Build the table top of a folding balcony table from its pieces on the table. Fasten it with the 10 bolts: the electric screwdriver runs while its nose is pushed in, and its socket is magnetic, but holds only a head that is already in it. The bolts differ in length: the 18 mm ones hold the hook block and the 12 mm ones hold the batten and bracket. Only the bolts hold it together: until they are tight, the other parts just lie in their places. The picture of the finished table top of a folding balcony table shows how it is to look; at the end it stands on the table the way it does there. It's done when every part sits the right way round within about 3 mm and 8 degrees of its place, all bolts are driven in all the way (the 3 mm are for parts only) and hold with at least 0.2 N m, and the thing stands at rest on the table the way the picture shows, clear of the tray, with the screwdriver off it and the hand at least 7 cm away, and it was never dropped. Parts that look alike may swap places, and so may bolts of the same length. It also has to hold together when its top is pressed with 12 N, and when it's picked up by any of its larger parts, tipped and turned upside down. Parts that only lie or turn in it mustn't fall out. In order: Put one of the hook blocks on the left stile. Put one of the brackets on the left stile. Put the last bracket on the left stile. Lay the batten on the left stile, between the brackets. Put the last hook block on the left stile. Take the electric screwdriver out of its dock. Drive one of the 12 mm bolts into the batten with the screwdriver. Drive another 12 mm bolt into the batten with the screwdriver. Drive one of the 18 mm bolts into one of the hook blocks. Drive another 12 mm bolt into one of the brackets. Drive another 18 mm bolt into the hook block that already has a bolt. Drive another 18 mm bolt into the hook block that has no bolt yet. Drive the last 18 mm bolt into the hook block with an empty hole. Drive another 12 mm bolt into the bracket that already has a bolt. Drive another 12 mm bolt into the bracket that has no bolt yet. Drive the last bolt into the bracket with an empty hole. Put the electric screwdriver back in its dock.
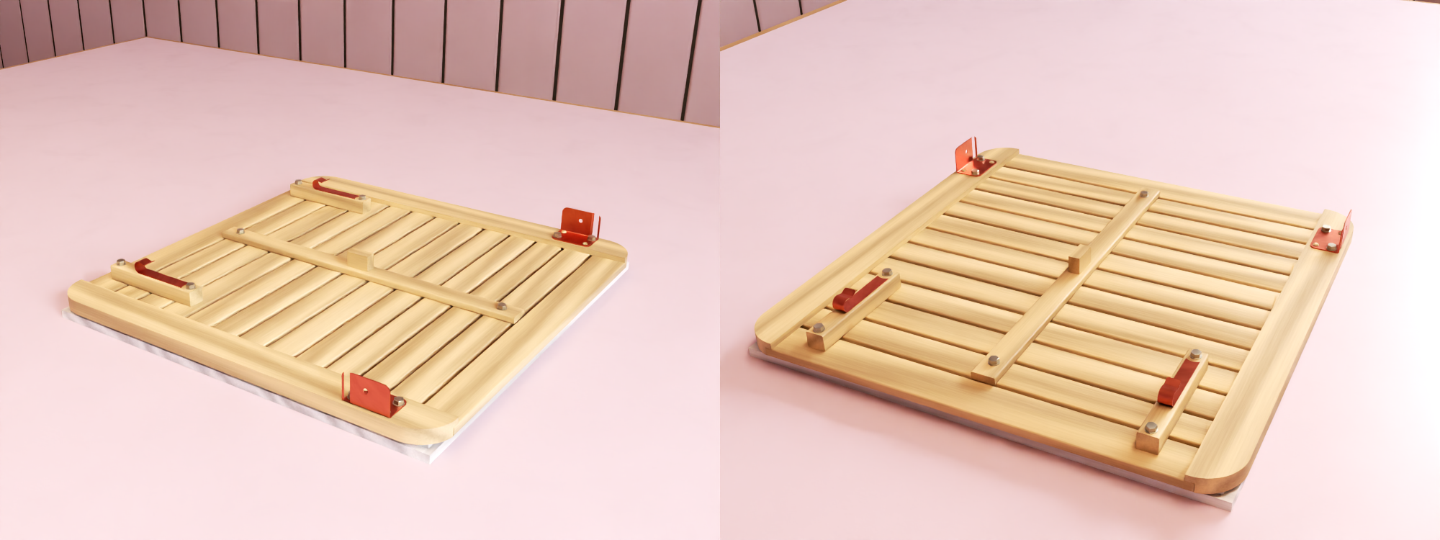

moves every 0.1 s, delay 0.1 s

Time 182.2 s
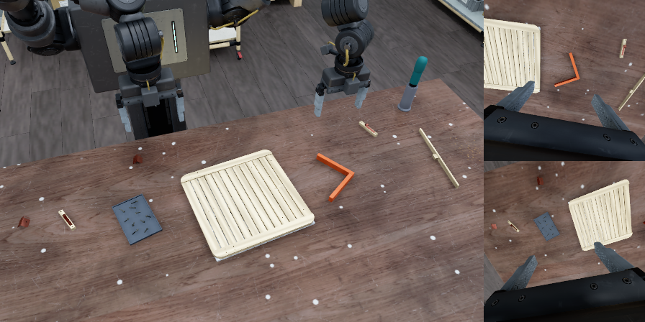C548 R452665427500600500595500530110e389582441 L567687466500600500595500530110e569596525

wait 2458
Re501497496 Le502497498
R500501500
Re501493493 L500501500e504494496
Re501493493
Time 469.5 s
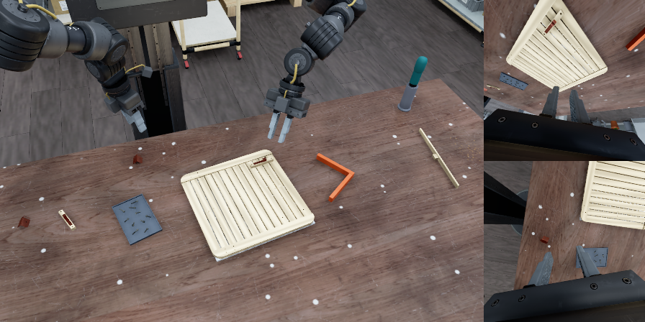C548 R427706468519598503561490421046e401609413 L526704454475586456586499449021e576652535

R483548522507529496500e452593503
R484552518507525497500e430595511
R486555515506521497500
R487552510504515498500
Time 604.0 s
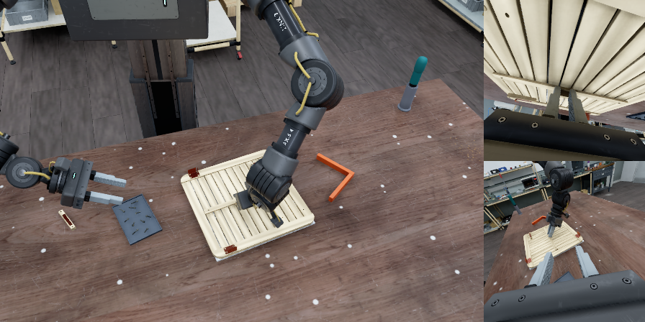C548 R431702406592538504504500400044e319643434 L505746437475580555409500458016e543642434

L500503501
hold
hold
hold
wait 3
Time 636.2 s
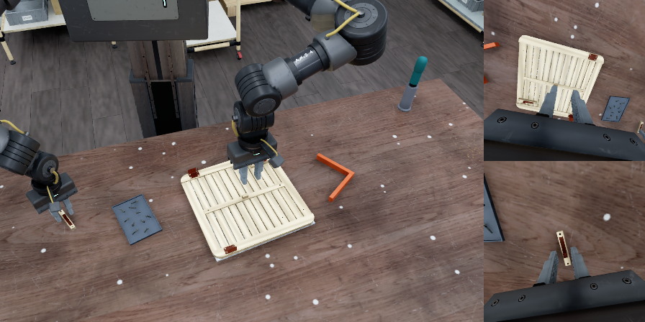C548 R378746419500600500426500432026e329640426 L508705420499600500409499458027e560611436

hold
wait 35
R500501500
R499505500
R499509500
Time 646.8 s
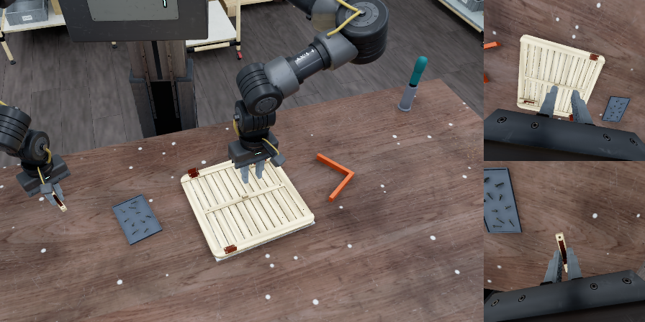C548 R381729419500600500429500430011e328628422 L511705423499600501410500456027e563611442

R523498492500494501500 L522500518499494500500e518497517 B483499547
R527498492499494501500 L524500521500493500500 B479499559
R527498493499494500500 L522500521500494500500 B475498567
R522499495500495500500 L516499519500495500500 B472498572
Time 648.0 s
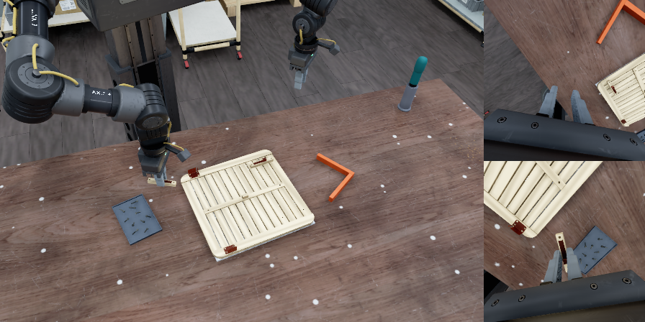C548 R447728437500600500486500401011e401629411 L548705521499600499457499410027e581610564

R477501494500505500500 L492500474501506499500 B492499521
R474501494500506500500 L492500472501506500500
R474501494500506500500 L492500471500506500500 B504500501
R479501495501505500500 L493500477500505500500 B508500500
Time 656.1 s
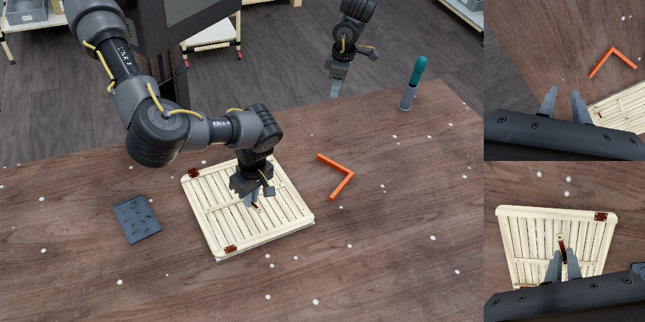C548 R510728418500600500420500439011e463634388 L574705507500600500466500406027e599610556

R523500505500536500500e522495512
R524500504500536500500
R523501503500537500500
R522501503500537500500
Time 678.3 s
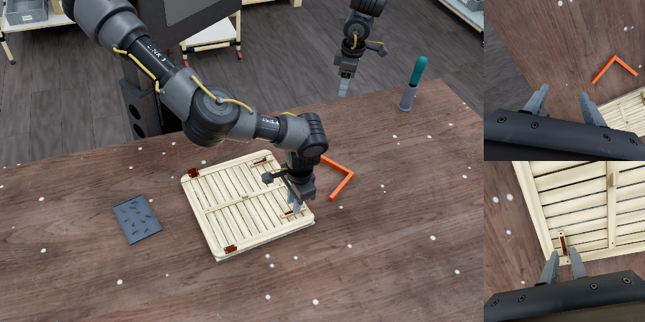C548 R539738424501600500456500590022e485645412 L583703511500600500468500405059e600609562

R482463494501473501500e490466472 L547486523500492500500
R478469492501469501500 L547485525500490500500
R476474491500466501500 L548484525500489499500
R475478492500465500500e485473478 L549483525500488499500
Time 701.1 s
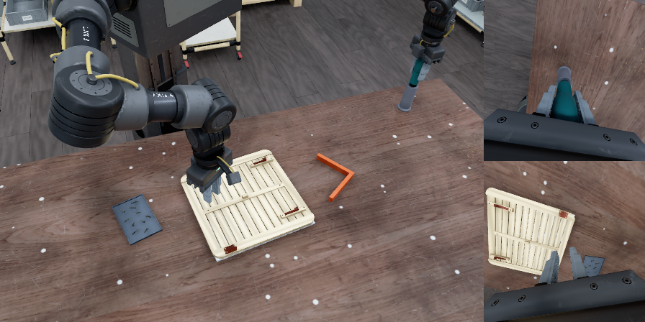C548 R484705406500600499441499419022e440607375 L653717546500600500531500405034e599621563

L499479500
L498468501
L498457502
L498450501
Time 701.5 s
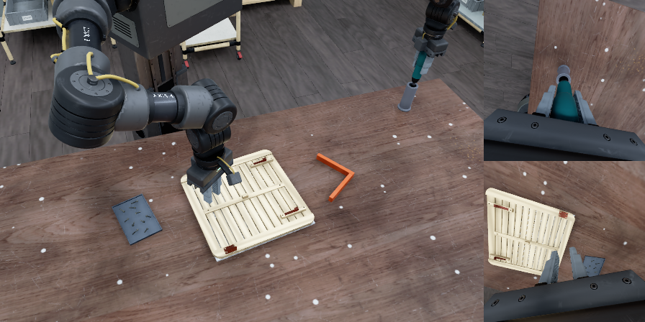C548 R484705406499600500441499419022e440607375 L653709546500600499531499405034e599616567

L499448501
L500450500
L498457500501502500500
L494466499500506500500e498476507
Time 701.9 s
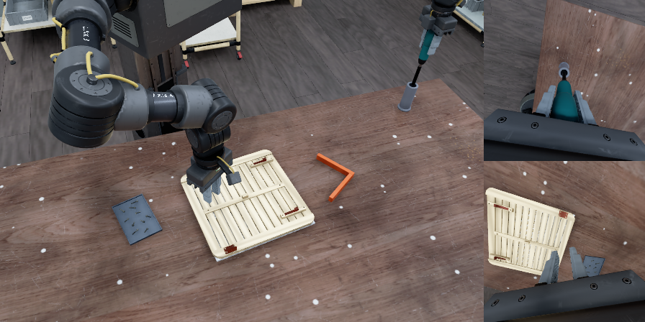C548 R484705406499600500441499419022e440607375 L653688546500600499530499405034e599602572

L486474498500512500500
L477481497500519500500
L466488497500526500500
L459493496500532501500
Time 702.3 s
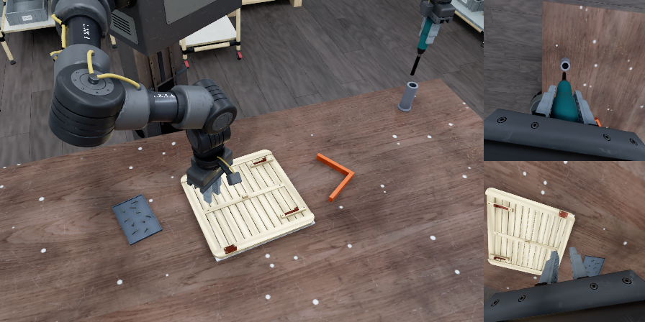C548 R484705406499600500441499419022e441607375 L647681546501600500512500401034e598597577

L455497496500535501500
L452501496500536501500
L449505496499535501500e492499525
L446507495499535501500
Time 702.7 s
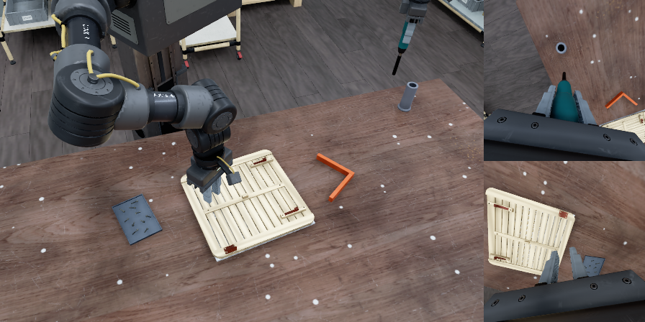C548 R484705406499600500441499419022e441607375 L627681544501600500462500408034e595595592

L445507495500533501500
L445506494500530501500
L450505495500524501500
L455503495500519501500
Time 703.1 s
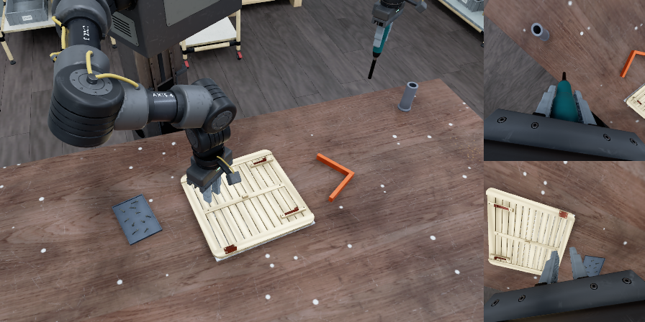C548 R484705406500600500441499419022e441607375 L609683542500600500431500427034e593595597

L464501497500512501500
L474501498500506501500
L484501499
L492500499500501500500
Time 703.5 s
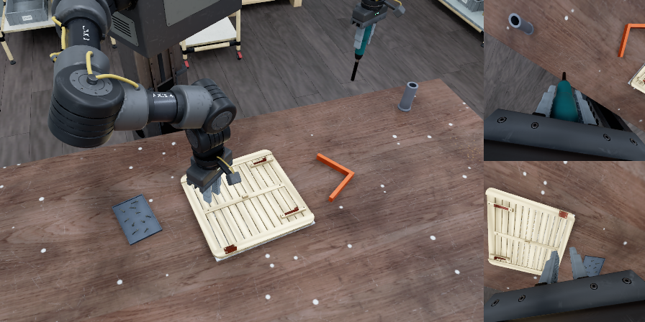C548 R484705406500600500441499419022e441607375 L597684541500600500421500438034e593596598

hold
hold
hold
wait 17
R501500500 L500499501 B496500504
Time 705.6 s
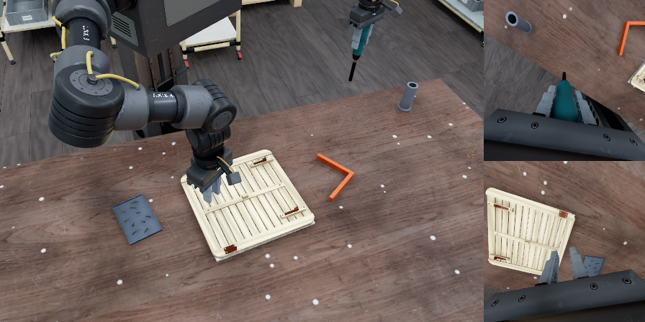C548 R484705406499600500441499419022e441607375 L595684541500600500421500439034e593596598

R505500502500499499500 L499499506500499500500 B485500515
R513499506500497499500 L497498518499497500500 B469499530
R519497513500495500500 L494498532499495500500 B454499541
R519495517499494500500 L490497537499494500500 B446498546
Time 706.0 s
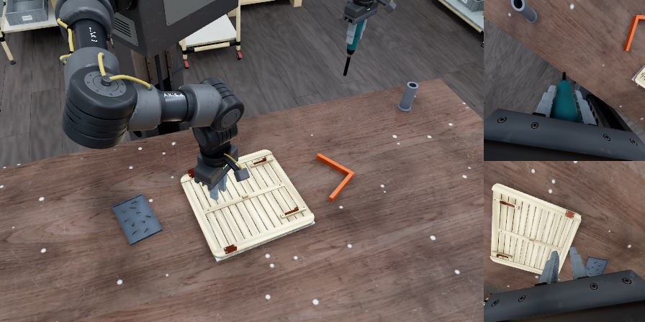C548 R489706411500600501447500415022e446607379 L591685553499600500426500433034e583597612

R513496516499495499500 L489497531499495499500 B444498550
R509498509500497499500 L492496518500497499500 B449498548
R503502498 L499498499 B458499538
R497505488501502500500 L507500483501502501500 B472500524
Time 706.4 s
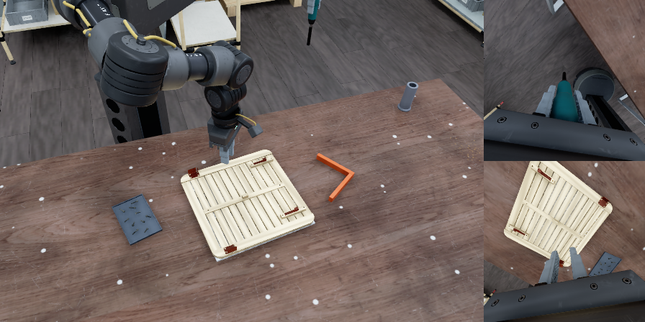C548 R493703440500600499466499406022e457607398 L562684601500600498441499419034e544600654

R487504482500505500500 L513500470501505501500e518490477
R479503480500507500500 L515500464501507501500 B500501495
R476502481501506501500 L515499463501507500500 B503501484
R475500484501506500500 L512499467500506500500 B503501473
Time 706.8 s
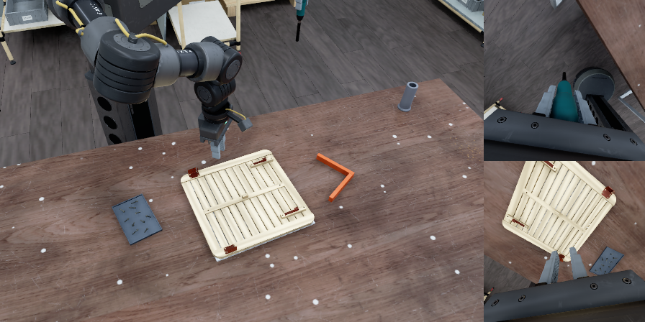C548 R486705440500600499464499407022e450608399 L557684600500600499440499420034e540597654

R474499487500506500500e476497489 L507498470500506500500 B504501461
R473499490500506500500 L505497471500506499500 B506500450
R475500490500506500500 L505498470500506499500 B507500440
R478501490500506500500 L505500470500505500500 B507500433
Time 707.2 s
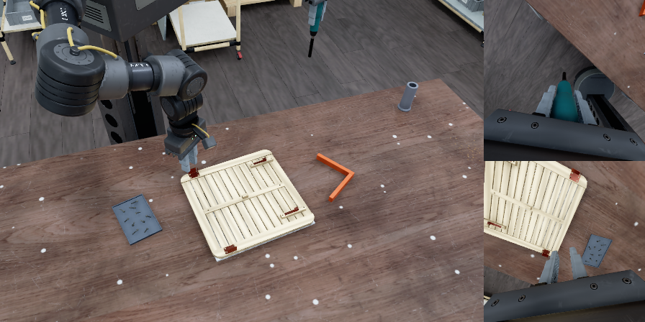C548 R465704429500600500447500415022e425607392 L566684572499600499426499433034e558594627

R480501492500505500500 L502500473500505500500 B508500426
R482500496500504500500 L499498479500504500500 B508500423
R485499500500503500500 L497497486499503500500 B508500420
R489499501 L497498491499502500500 B508500420
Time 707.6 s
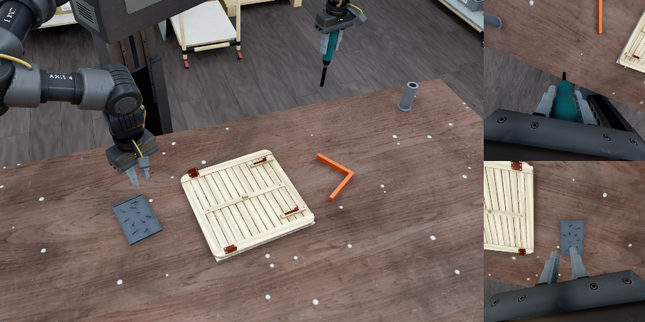C548 R434705418500600500426500433022e386608392 L570684528499600500410499456034e576593584

R494499501500501500500 L498499495 B508500421
R499500500 L500499499 B508500424
R504500500500499500500 L502499504500499500500 B507500430
R508500499500498500500 L503499510500498500500 B507500438
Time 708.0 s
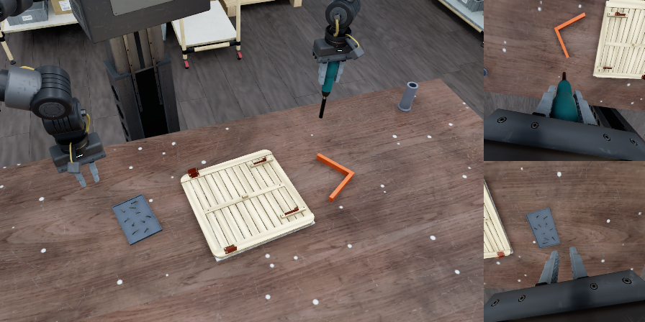C548 R404705417500600500412500453022e352608403 L563684489499600499402499480034e582593543

R512499499500497500500 L506499516500497500500 B506500445
R516499498500496500500 L508499519500496500500 B505500454
R519500496500496500500 L510499521500496500500 B503500466
R522500494500495500500 L512499523500495500500 B502500479
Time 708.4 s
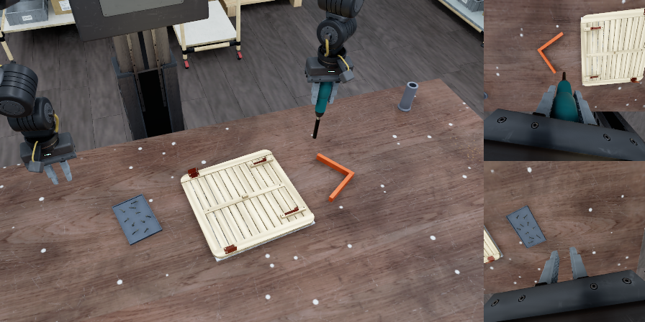C548 R388705419500600500406500465022e334608414 L556684469499600500400499493034e584594518

R525499493500494500500 L514499527500494500500 B501500491
R525499494500494500500 L515499528500494500500e507501530
R522499495500495500500 L512499525500495500500
R514500497 L507499516500497500500
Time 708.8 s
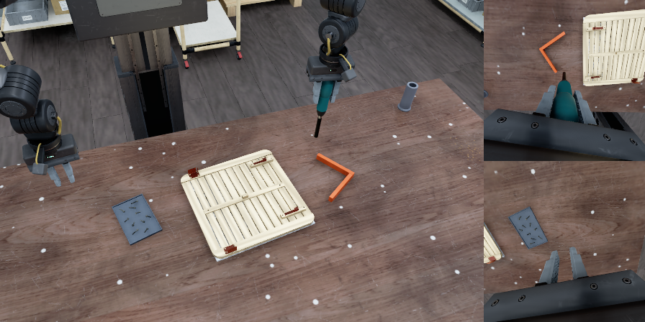C548 R393705417500600500408500462022e339608412 L559684473499600500401499489034e586595524

R506500497499498500500 L502499508
hold
hold
R500500501
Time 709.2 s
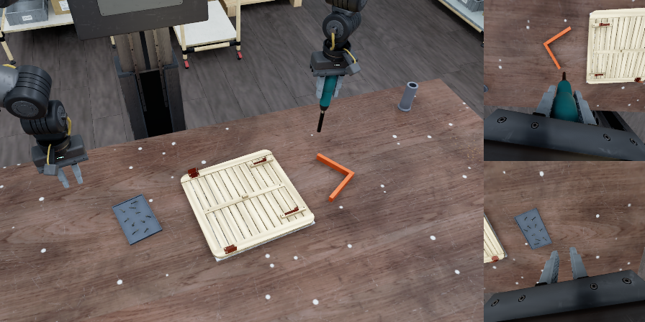C548 R397705416500600500409500459022e343608411 L561684478499600500401499486034e587596529

hold
hold
hold
hold
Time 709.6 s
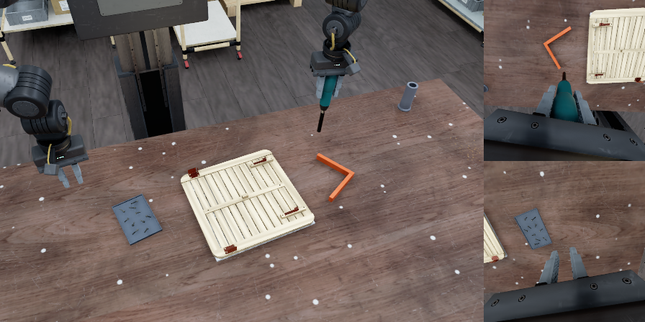C548 R397705416500600500409500459022e343608411 L561684478499600500401499486034e587596529

hold
hold
hold
hold
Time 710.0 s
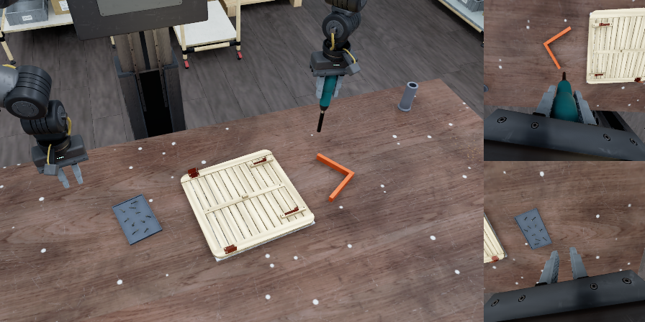C548 R397705416500600500409500459022e343608411 L561684478499600500401499486034e587596529

hold
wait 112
R501501500500500500494
R506504501500501500500
R512508501500502500500
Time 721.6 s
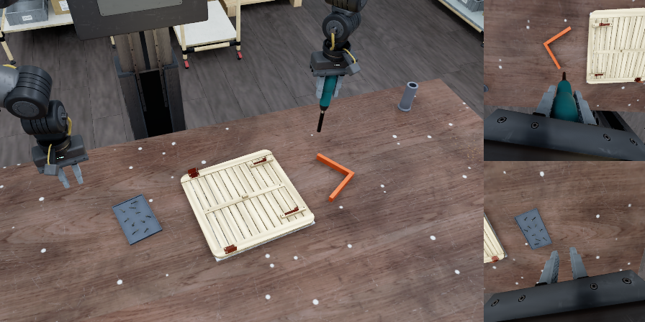C548 R398705416500600500409500459016e344609410 L561684478499600500401499486034e587596529

R520515501501505500494
R526521501501509500500
R533528503502514500500
R537534504502518500500
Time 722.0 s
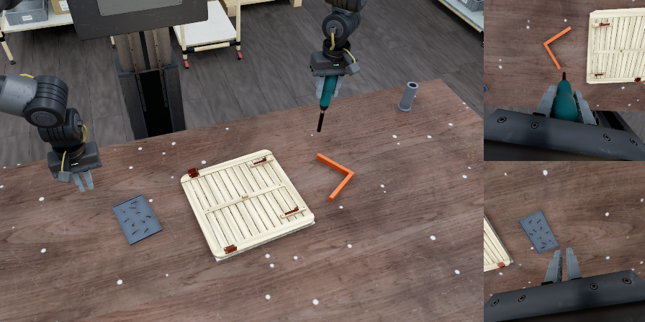C548 R405711416500600501406500467010e351613409 L561684478499600500401499486034e587596529

R538540505502521500500
R536544505502521500500
R531547503501520500500
R525547502501516500500e529535508
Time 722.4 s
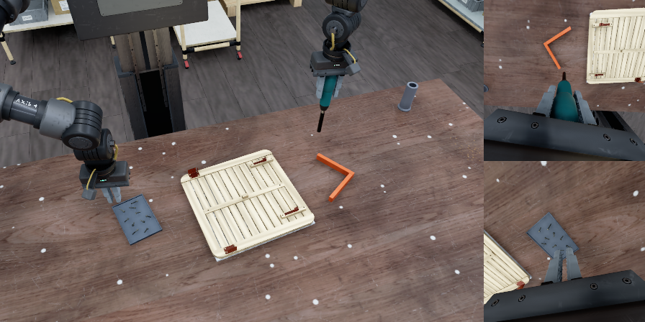C548 R420727418500600505400500493010e366625409 L561684478499600500401499486034e587596529

R517544502501512500500
R510538501500507500500
R504530501
R501522500
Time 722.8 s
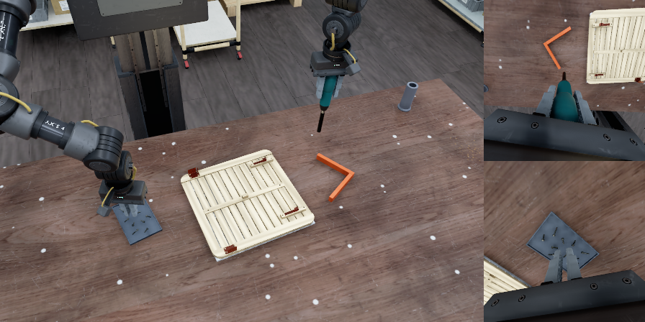C548 R426745419500600506400499508010e376640413 L561684478499600500401499486034e587596529

R500514500
R499509500500500499500
hold
hold
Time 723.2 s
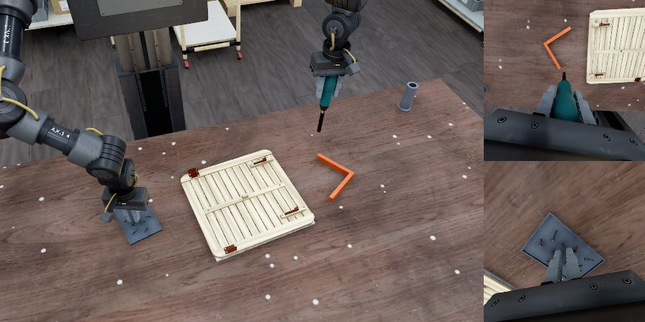C548 R426749419500600506400500508010e376643414 L561684478499600500401499486034e587596529

R500500500
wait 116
R499500500500501500500
R499503500500503500500
R499505500500505500500
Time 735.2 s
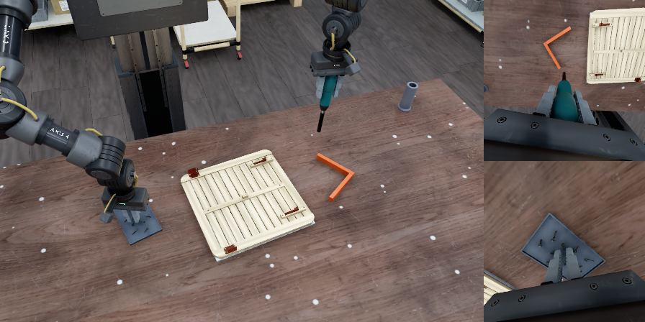C548 R426749419501600506400500509010e376643414 L561684478499600500401499486034e587596529

R499506500
R500505501
R500505501
hold
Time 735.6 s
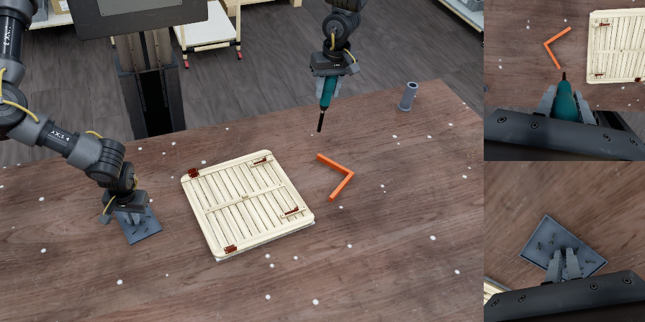C548 R426751419501600506401500513010e376644414 L561684478499600500401499486034e587596529

hold
R500500500500500500497
hold
hold
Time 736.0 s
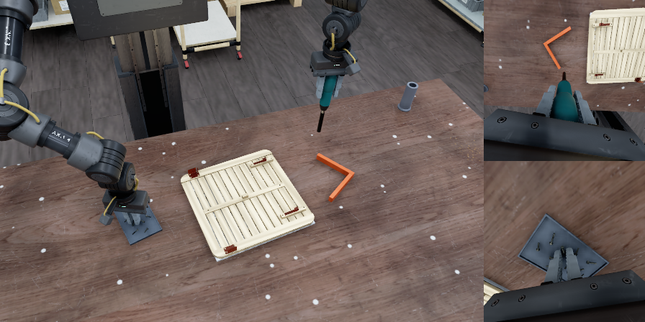C548 R426752419501600506401500512006e376645415 L561684478499600500401499486034e587596529

R499500500500500500497
hold
hold
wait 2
R500500500500500500504
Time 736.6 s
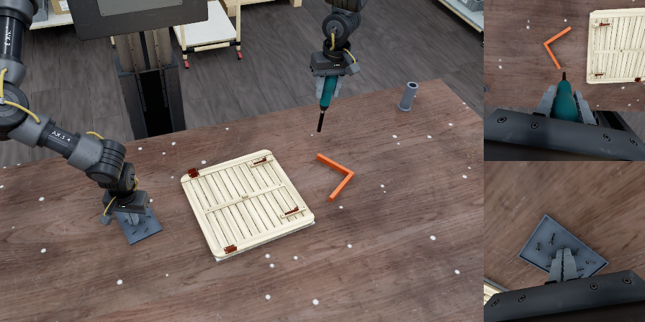C548 R426752419501600506401500512002e376645415 L561684478499600500401499486034e587596529

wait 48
L499499500
R500495500 L495498497
R500489499 L490498493
R504479498499498498500 L482495486500499500500
R508473497498495495500 L475493480500498500500
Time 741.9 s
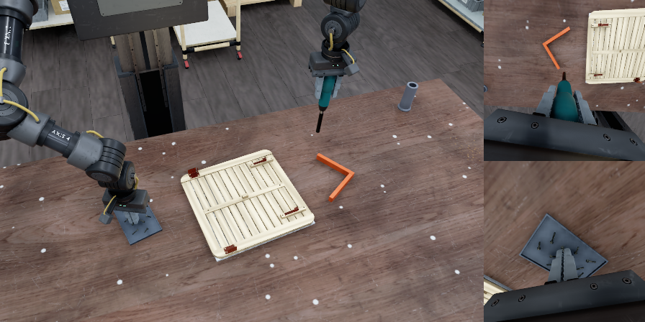C548 R426750418501600505401500512002e376644414 L559684477499600500401499486034e586595527

R515469495496489489500 L466489474500497500500
R519470495494483484500e475480493 L460487470500496500500e483484453
R524472495491479480500 L456485466500494500500e476475448
R525477496488478478500 L455485465500493500500
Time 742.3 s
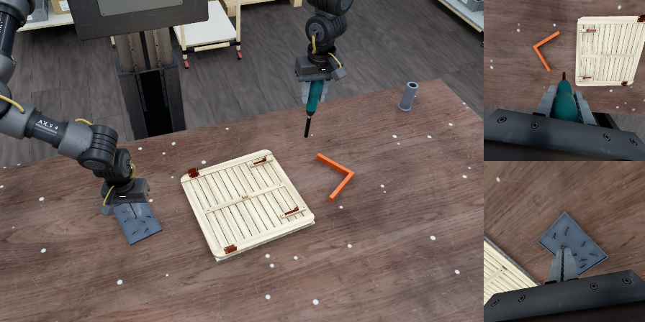C548 R431739417513599501401513499002e370637412 L548681468499600500402499482034e582592513

R526480496486478478500 L454485465500492500500e470479451
R526483497484478479500 L455485467500491500500
R527484497482479479500 L455484466499490500500
R527486497481480479500 L455483466500490500500
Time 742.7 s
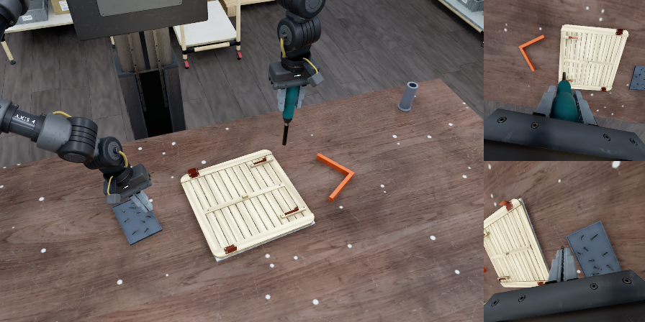C548 R443730415543590491415537462002e357637412 L528675453499600500404500471034e568582490

R527487498479481480500 L454484466500490500500
R527487498477481480500 L454484467500490500500e460488463
R527488498476483481500 L454486467500489500500e457484467
R527488497474484481500e496524512 L455486466499489500500e453480470
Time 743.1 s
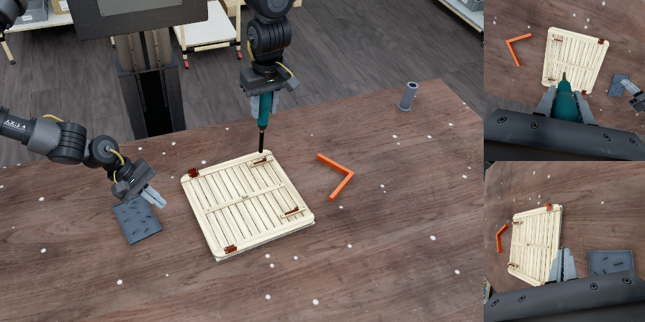C548 R453725414568572483439541432002e351644416 L511669440500600501409500458034e552578475

R528488498473486482500 L456487466499488500500
R530487498472488482500 L456488464499488500500
R532488500472490483500 L456492464500488500500
R532488500473492484500 L458496465500488500500e451502475
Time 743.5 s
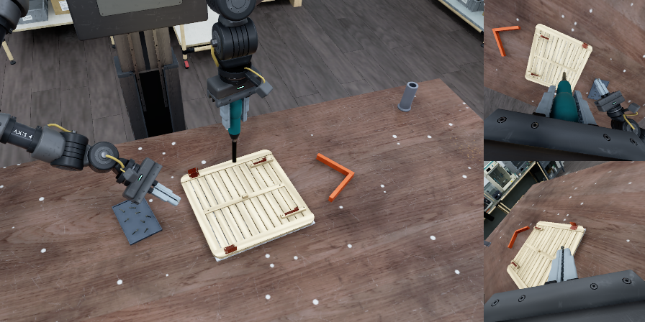C548 R463720413583550477459528413002e352651419 L496665428500600500416500446034e539574467

R530489501477494487500 L463503470500489500500
R527490501481496490500 L470510477499491500500
R523492502487498493500 L481515486499494500500
R518494502493499496500 L491516494
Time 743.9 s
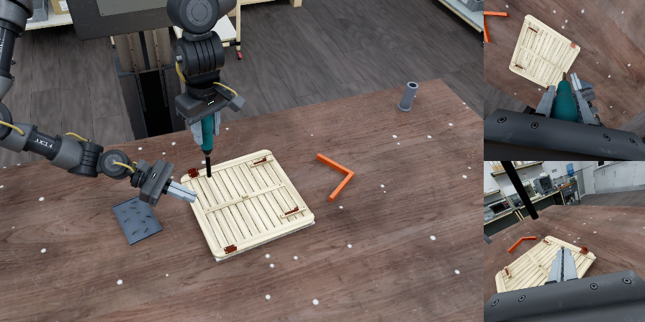C548 R474716413593527473471505405002e359661424 L481666416500600501425500434034e522577458

R511497502 L497514499
L499509501
L499504501
hold
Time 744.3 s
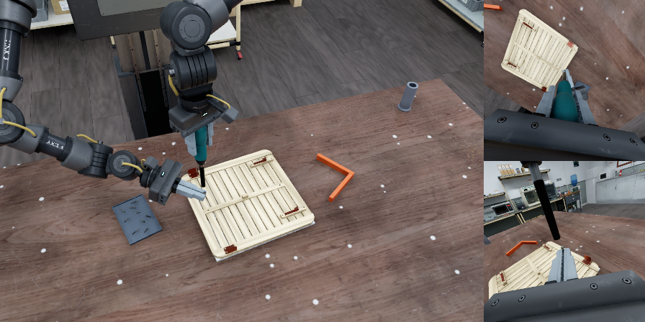C548 R479715414594522472471500404002e363663425 L479672414500600500427500432034e519581456

L500499500
hold
hold
hold
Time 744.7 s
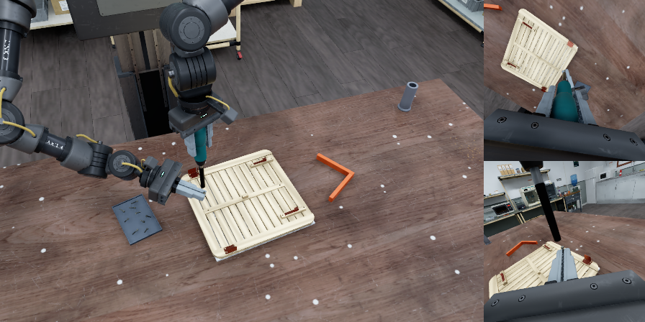C548 R479715414594522472471500404002e363663425 L478672414500600500427500432034e519582455

hold
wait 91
L501501499
L501504497
L501506497
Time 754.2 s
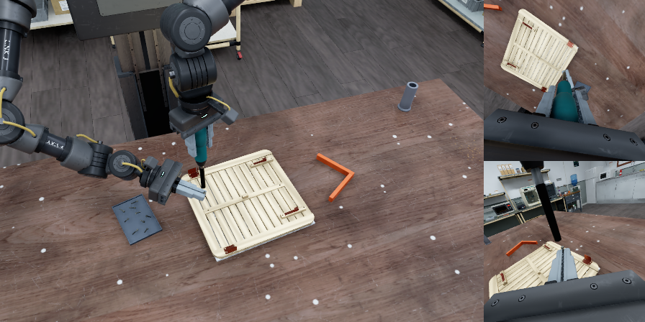C548 R479715414594522472471500404002e363663425 L479673414500600500426500432034e519582455

L500506498
L499506500
R500499501 L499505501
L500503501
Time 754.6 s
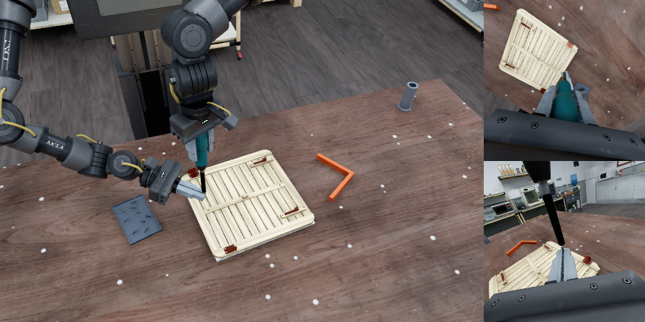C548 R479715414594522472472501404002e363663425 L479676413500600500427500432034e519584455

L500502501
L500502500500506500500
L500501500500513500500
L500500500500524500500
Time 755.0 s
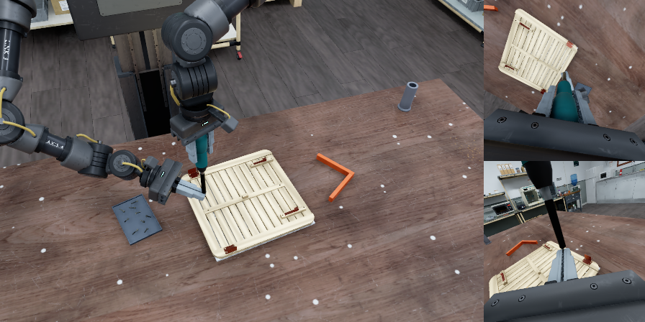C548 R479715414594522472471500404002e363663425 L479677413500600500422500438034e519584454

L500500500500532500500
L500500501500539500500e494489501
L499500501500544500500
L499500501500546500500
